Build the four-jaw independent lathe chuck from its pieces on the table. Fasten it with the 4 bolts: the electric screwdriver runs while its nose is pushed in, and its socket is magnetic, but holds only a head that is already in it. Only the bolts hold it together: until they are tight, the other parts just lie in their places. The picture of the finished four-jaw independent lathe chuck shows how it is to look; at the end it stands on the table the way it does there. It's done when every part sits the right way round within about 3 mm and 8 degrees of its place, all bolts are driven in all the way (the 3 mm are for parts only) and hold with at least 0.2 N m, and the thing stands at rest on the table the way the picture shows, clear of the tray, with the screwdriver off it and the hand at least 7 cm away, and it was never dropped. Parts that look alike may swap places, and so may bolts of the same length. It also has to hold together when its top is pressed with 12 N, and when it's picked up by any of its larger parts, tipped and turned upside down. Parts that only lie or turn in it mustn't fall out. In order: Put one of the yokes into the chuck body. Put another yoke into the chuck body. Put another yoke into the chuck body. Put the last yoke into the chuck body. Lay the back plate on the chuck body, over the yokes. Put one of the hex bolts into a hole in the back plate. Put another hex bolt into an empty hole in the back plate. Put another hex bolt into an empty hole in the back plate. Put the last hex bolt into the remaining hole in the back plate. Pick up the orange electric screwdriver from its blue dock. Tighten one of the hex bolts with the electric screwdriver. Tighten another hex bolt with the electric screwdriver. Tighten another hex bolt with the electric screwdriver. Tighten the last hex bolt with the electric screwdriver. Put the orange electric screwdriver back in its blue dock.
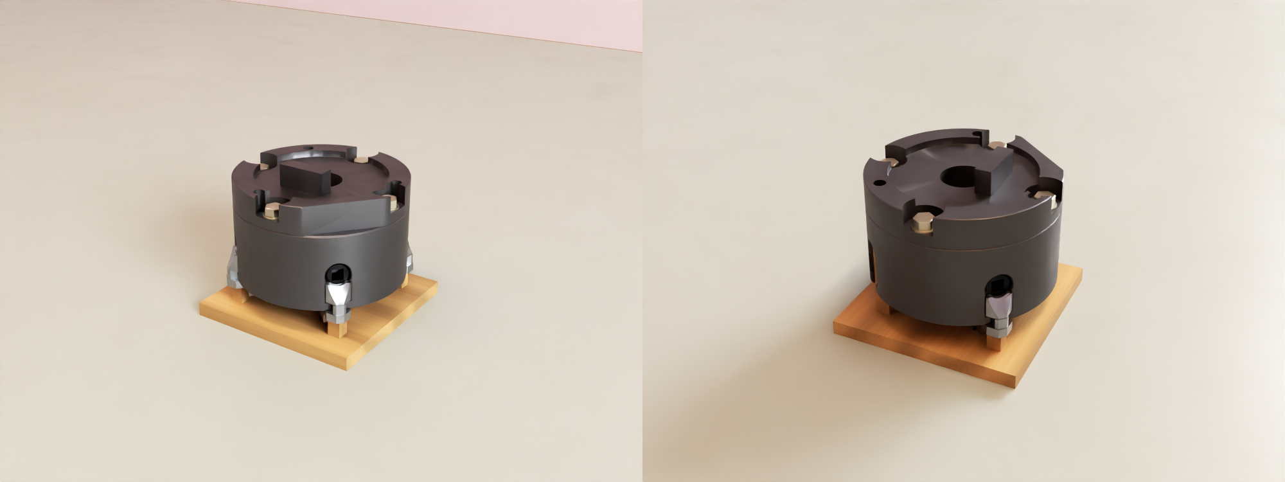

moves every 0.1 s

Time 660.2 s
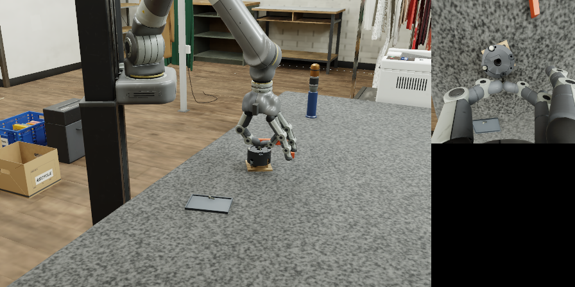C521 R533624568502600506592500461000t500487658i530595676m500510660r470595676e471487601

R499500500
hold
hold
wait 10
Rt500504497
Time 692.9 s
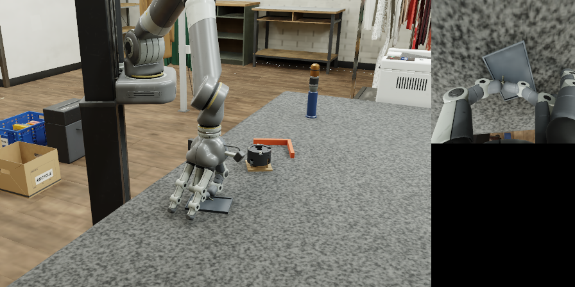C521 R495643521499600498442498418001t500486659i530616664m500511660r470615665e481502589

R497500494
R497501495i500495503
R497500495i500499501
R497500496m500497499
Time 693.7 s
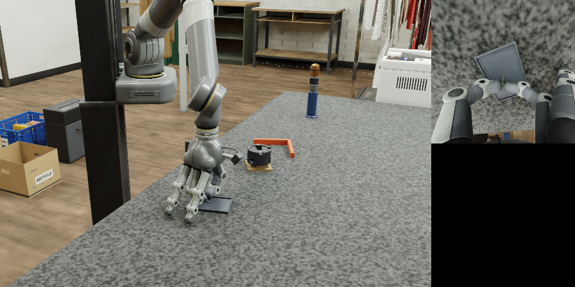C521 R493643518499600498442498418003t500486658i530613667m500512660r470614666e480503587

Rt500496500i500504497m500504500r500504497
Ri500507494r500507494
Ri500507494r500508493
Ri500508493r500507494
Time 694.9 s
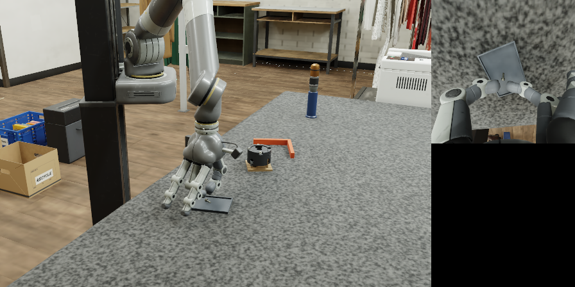C521 R493640519499600498442498418010t500482658i530624657m500516660r470625657e480501589

hold
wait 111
R500498500
R500491500
R500483500
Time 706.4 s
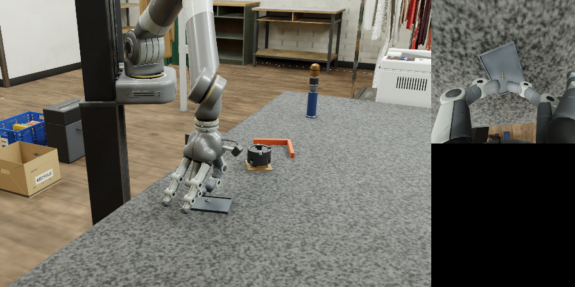C521 R493637518499600498442498418010t500482658i530624657m500516660r470625657e479500590

R500477501
R500474501
R500472500
R500471499
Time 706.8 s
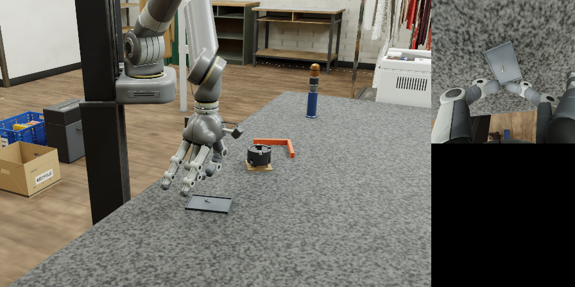C521 R493627519499600498442498418010t500482658i530624657m500516660r470625657e477494595

R500471499e491488509
R500470499
R500470500
R501472500
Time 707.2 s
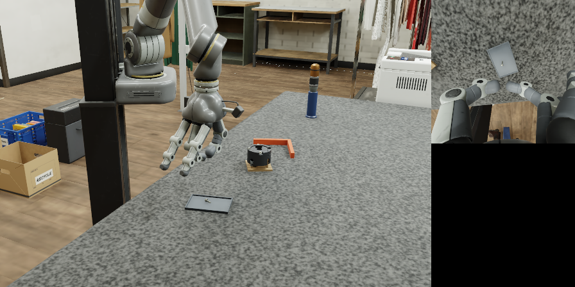C521 R493612519499600498442498418010t500482658i530624657m500516660r470625657e474489599

R500472499
R499472499
R501472501
R501471503500500499500t500501499m500499499
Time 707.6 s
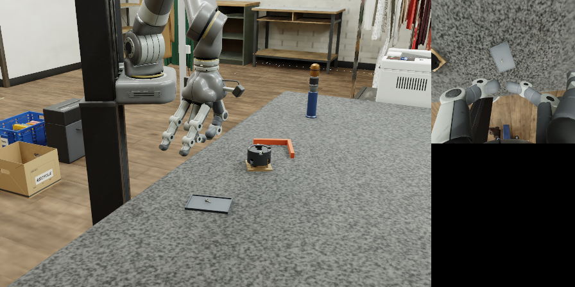C521 R494599519499600498442498418010t500482658i530624657m500516660r470625657e471485604

R499470504496500495500t500501500m500499500
R495470504492500490500
R494477505488500486500t500501500e473477531
R494487505486500483500
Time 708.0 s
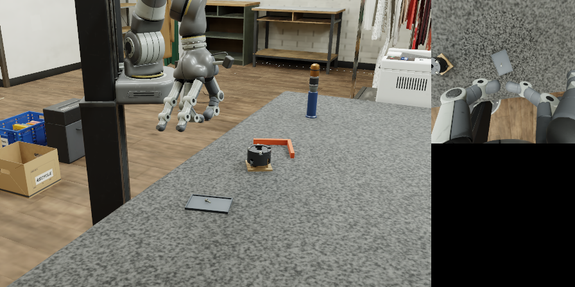C521 R492588520516597483442496419008t500483658i530624657m500515660r470625657e462476615

R495491506485501482500
R494492505485501483500
R494498504488500487500
R496505503491500490500
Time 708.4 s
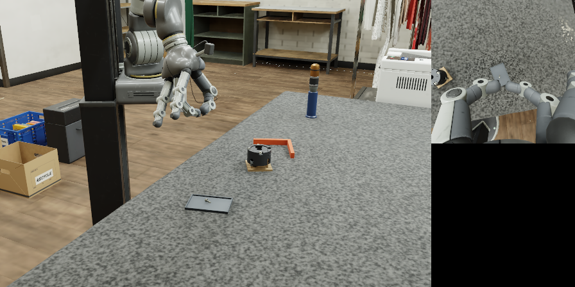C521 R490586522536586465440493420008t500483658i530624657m500515660r470625657e449470625

R498508502493500491500
R497507502493500491500
R497507502493500491500
R497507502493500492500
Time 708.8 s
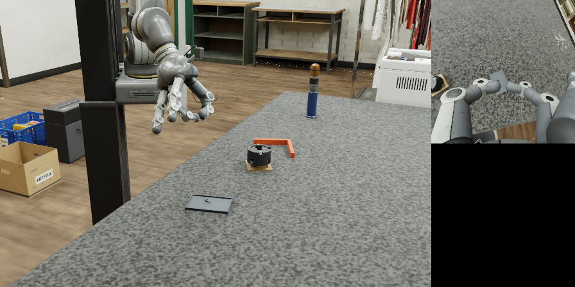C521 R490589522547577456440492421008t500483658i530624657m500515660r470625657e445469625

R498512502493500493500
R498523502494500494500
R498533500496500495500
R498538499
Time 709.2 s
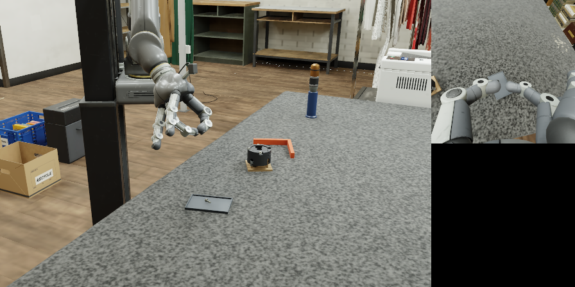C521 R489600523553570451439491421008t500483658i530624657m500515660r470625657e446472617

R499538499
R500536500
R501535501
R501536501
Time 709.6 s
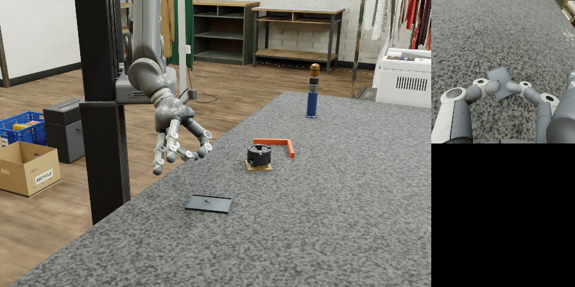C521 R489617523553569451439491421008t500483658i530624657m500515660r470625657e451479603

R500537501
R500538501e511524470
R500536501
R500529500
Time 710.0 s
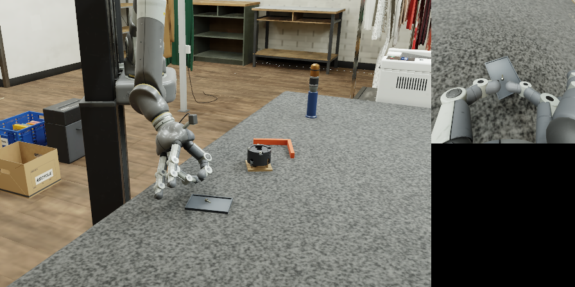C521 R489633523553569451439491421008t500483658i530624657m500515660r470625657e456490589

R500520500
R500510501
hold
hold
hold
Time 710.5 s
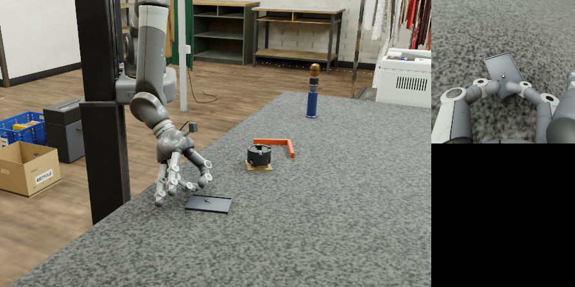C521 R489637523553569451439491421008t500483658i530624657m500515660r470625657e458494585

hold
R500500500
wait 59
R500500499
R503502497
R506505494e501505494
R509508492
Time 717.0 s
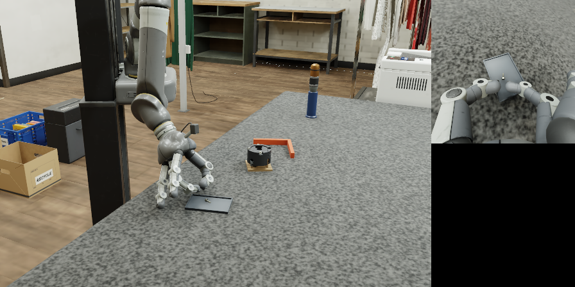C521 R490638522553569451439491421008t500483658i530624657m500515660r470625657e458496584

R509510492500499500500
R507509494
R504508496
R501505498
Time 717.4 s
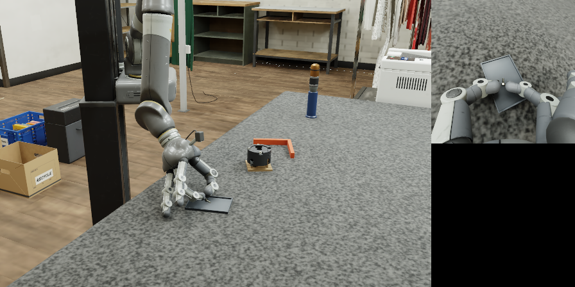C521 R493642519554569452440491421008t500483658i530624657m500515660r470625657e460500581

R500504499
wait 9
Rt500499501
hold
hold
hold
hold
hold
hold
hold
hold
Rt500499501
hold
hold
hold
hold
hold
hold
hold
hold
Rt500504501m500495500
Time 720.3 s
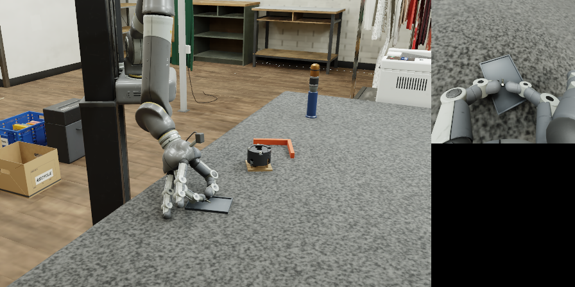C521 R494643518553569452440491421008t500483658i530624657m500515660r470625657e461500580

Rt500505500
Rm500495500
Rt500504500m500495500
Rt500499500m500498499
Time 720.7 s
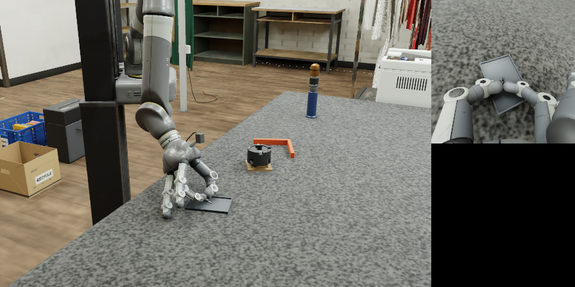C521 R494643518553569452440491421000t500487658i530624657m500510660r470625657e461500580

Rt500502499i500497503m500496498r500495504
R499500501i500495505m500496498r500493506
R499495501i500493506m500496498r500493506
R499490502i500492506r500492506
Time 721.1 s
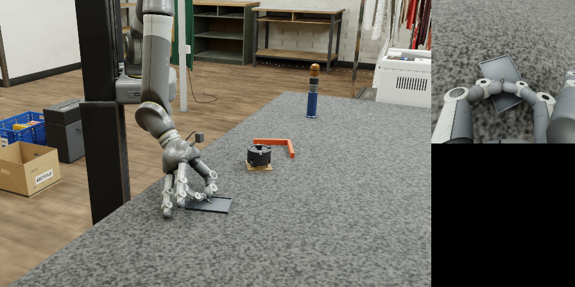C521 R493642518553569451440491421000t500488657i530620661m500508660r470620660e461499581

R498488502500500500500i500492506r500492506
R498489500i500492506r500492506
Rt500502499i500492505r500492505
R500499500i500494504r500493505
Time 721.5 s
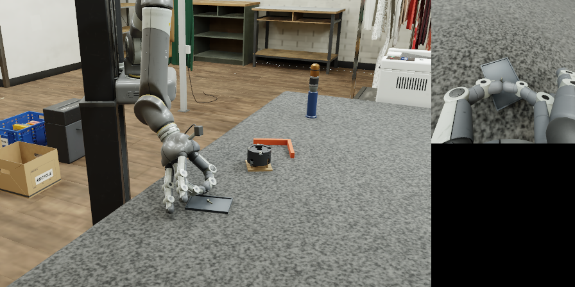C521 R493638519553569451440491421000t500488657i530610668m500508660r470611668e460496584

Ri500496503r500495503
Ri500497502
Rr500498501
Ri500499500
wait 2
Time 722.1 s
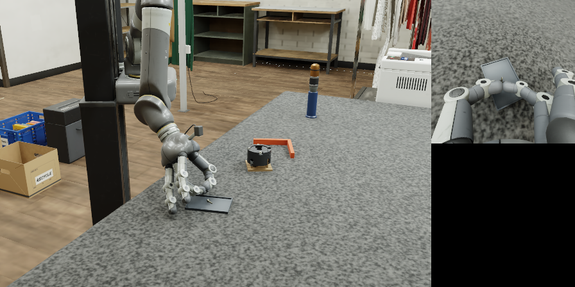C521 R493638519553569451440491421000t500488657i530606671m500508660r470605671e460496584

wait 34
R499499501
R497499503t500500499i500505497m500500499r500506496
R495499505t500497500i500513491m500504500r500514490
R494499506t500495500i500518487m500506500r500516489
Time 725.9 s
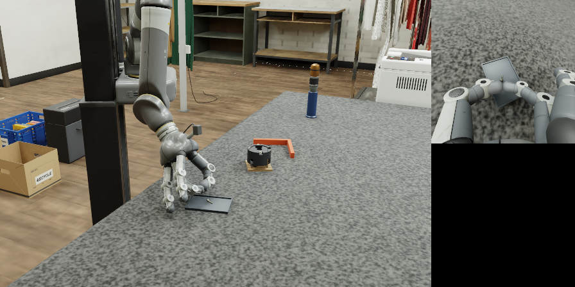C521 R491638520553569451440491421000t500488657i530611668m500509660r470611667e459496584

R495499506t500496501i500513490r500512491e494498501
Ri500508494r500507494
hold
R500500500t500499500
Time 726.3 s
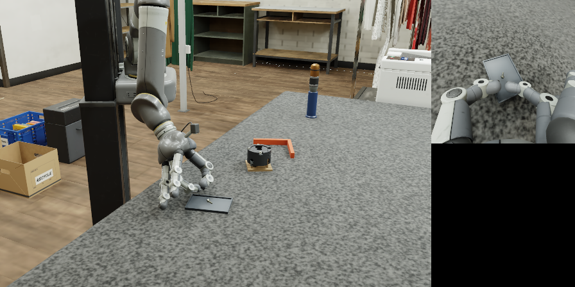C521 R490637521553569451440491421007t500484658i530625657m500514660r470620661e458495584

Rr500503497
hold
Rr500503497
Rr500503497
Rr500506494
hold
Rr500507494
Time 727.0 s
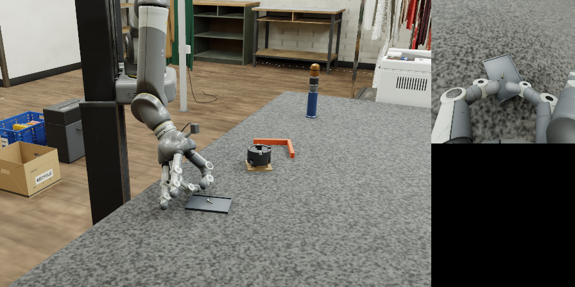C521 R490637522553569451440491421007t500483658i530625657m500514660r470619662e458495584

hold
Rr500503497
Rr500503497
Rr500503497
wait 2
Rr500505496
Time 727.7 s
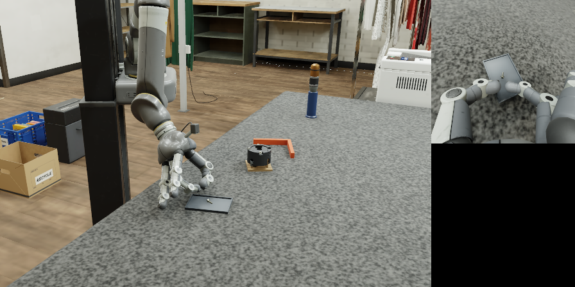C521 R490637522553569451440491421007t500483658i530625657m500514660r470622660e458495584

hold
Rr500502498
hold
hold
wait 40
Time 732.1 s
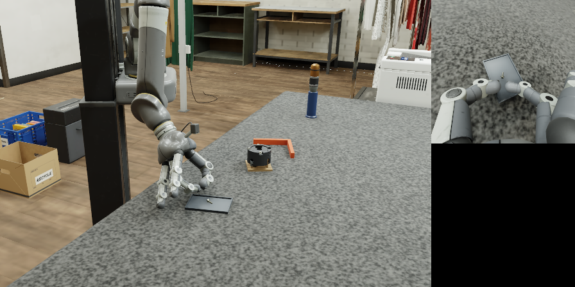C521 R490637522553569451440491421007t500483658i530625657m500514660r470625657e458495584

R502501499500502500500
R507505495500506500500
R510509493500510500500
R510511493500510500500
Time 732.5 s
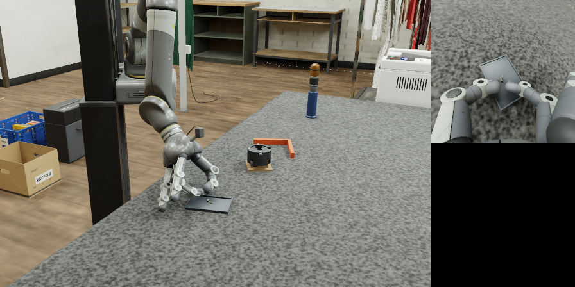C521 R493640519548569447432491427007t500483658i530625657m500514660r470625657e462497584

R508510494499508500500
R505508496
R502505499
hold
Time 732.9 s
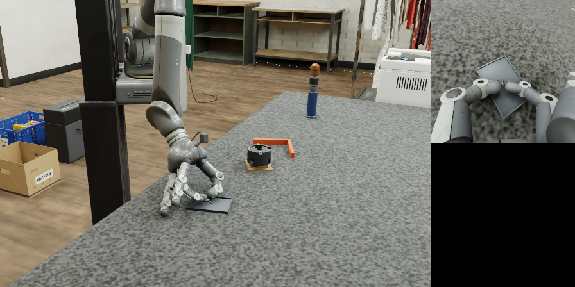C521 R495643518545569443428491431007t500484657i530625657m500514660r470625657e468500583

R500502501
hold
Rt500499501
hold
hold
hold
hold
Rt500499502r500499501
hold
hold
hold
Rt500498501
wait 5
Rr500499500
hold
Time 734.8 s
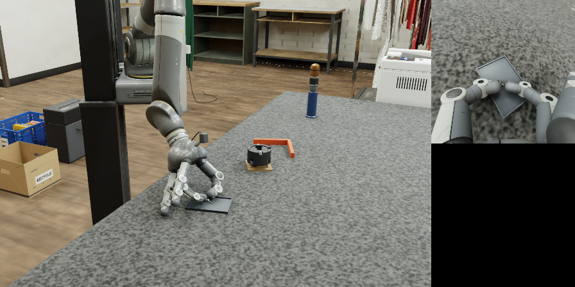C521 R495643518545569443428491431007t500483658i530625657m500514660r470624657e468500583

hold
Rt500498501r500498502
Rr500498502
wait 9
Rt500503500m500496500r500501500
Rt500505500m500495500
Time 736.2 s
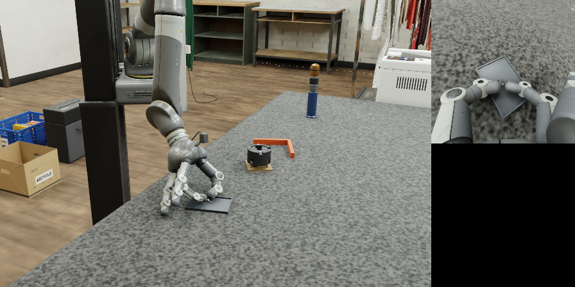C521 R495643518545569443428491431007t500483658i530625657m500513660r470624657e468500583

hold
Rt500504500m500495500
Rt500499500m500499500
Rt500501499i500497503m500496498r500498502
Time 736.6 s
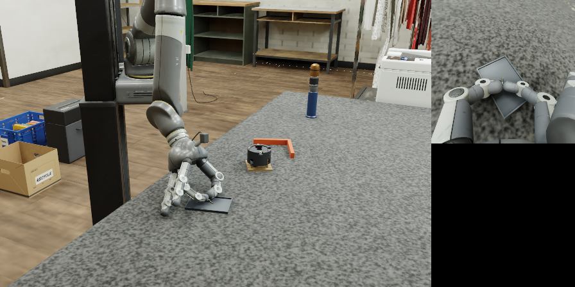C521 R495643518545569443428491431000t500487658i530625657m500510661r470625657e468500584

Ri500493506m500496497r500494505
R499496501t500502499i500493506m500495497r500492507
R499491502i500493505r500492507
R499488502i500494505r500493506
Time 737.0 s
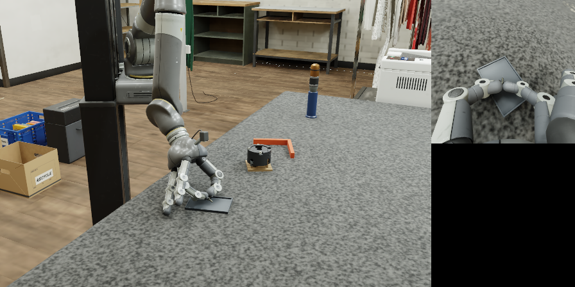C521 R495641518545569443428491431000t500486658i530618663m500510660r470619662e467498585

R498488501i500493505e491489507
R499492501i500494504
Ri500498501
Ri500497502r500499501
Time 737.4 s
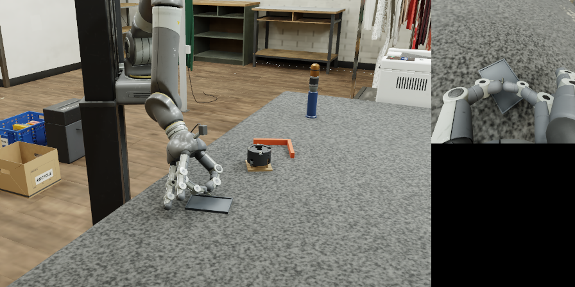C521 R494637518545569443428491431000t500486658i530610668m500509660r470615665e465495587

Ri500496502
hold
Ri500497502
Ri500498501
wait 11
Rm500496498
hold
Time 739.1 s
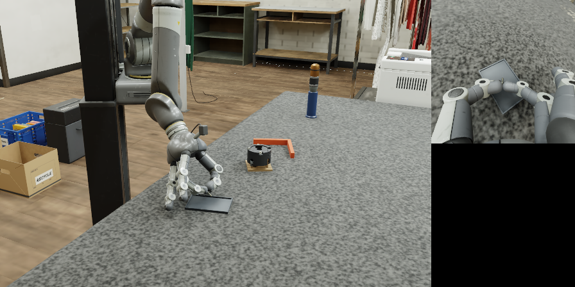C521 R494638518545569444428491431000t500486658i530605671m500509660r470613667e465495587

hold
hold
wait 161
R500500500502500501500t500504498m500495497
R501500499507500505500i500496502m500494497r500498501
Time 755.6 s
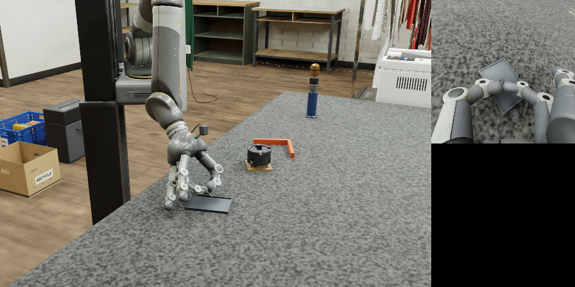C521 R494638519544571446428492431000t500487658i530605671m500510660r470613667e465495587

R501498499510501508500i500494503r500497502
R500497499510501508500i500493504r500497502
R500499500508500507500i500494503
R500499499507500506500r500501499
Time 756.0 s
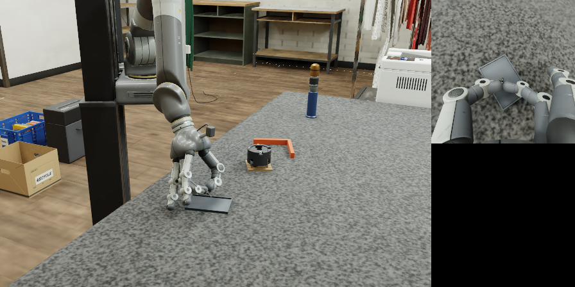C521 R495638519535582456429493430000t500487658i530597675m500509660r470606671e462491590

R501499500508500506500i500497501
R500500501508500506500i500498501
R499500499507500506500
R500501499506500505500
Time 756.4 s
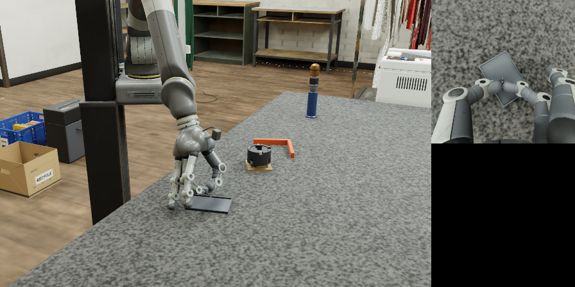C521 R494638518527590465429494430000t500487658i530595676m500509660r470603673e449491587

R500499498505501504500
R501497498505500504500e463512485
R501497498505500504500
R500499500505500503500
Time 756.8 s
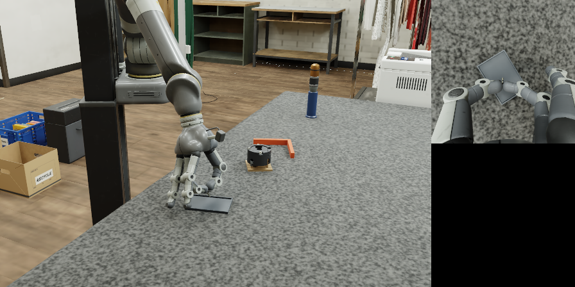C521 R494637518521593471428495430000t500487658i530595676m500509660r470603673e434495581

R502501501505500503500
R501500500506500504500
R501500499509500507500
R501499497514501511500
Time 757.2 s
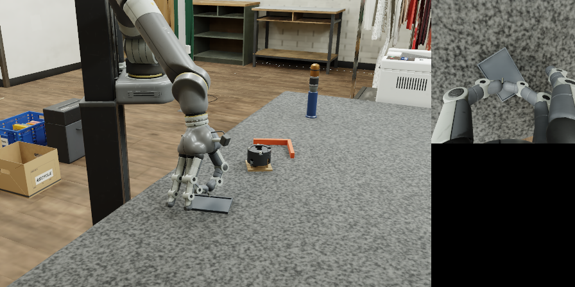C521 R494637518515597480428497430000t500487658i530595676m500509660r470603673e430500577

R503499498516501513500
R503500498515501512500
R502500499512500509500
R501500500507500505500
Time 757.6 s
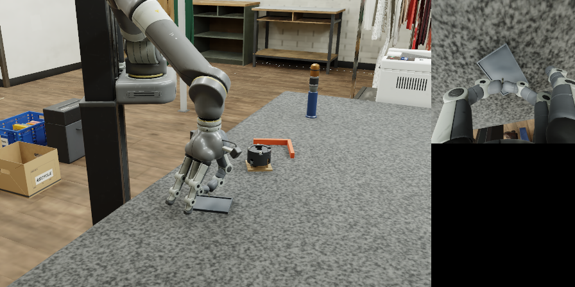C521 R495636517498600503428500431000t500487658i530595676m500509660r470603673e435510569

hold
R500500500500500501500
hold
hold
